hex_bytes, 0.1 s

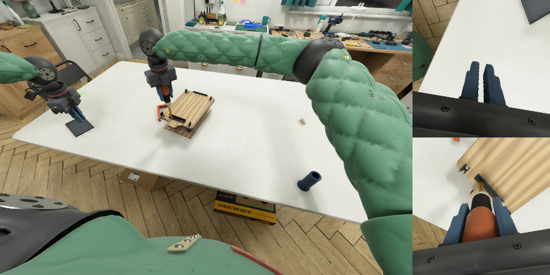R -175 386 567, 1 100 3, 83 -2 56, 34. L -545 442 483, -1 100 0, -9 0 100, 9. Camera 604, 0 76 65, 100 0 0

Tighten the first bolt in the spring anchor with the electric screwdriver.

8038047D7800800800FFF800800800800800800EA5
